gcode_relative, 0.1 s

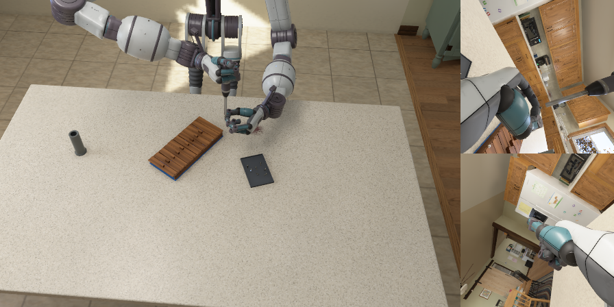R 567 186 423, -2 100 10, 100 2 -1, 0, tips 87 116 98, 31 49 86, 7 47 78. L 580 107 182, 15 -97 21, -99 -13 10, 0, tips 24 -49 133, 28 -65 136, 9 -55 86. Base. Camera 1721 210 1376, -63 -4 -77, -8 100 1

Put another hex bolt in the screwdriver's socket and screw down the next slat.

T1 G91 G1 X0.0 Y0.0 Z-3.0
T2 G91 G1 X0.0 Y0.0 Z0.0 A0.0 B0.0 C0.0 S0.5
